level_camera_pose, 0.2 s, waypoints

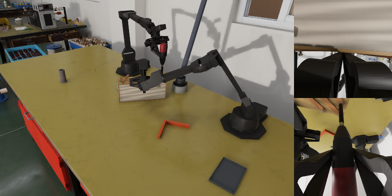R 94 393 1167, 38 66 -65, 86 0 51, 36. L -22 529 1117, -8 31 95, -100 1 -9, 0. Camera 664, 0 50 86, 100 -1 0
R524598542538566435586500551036 L494632529492531595400501491000

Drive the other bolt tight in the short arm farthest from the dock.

R524598542538566436586500551026
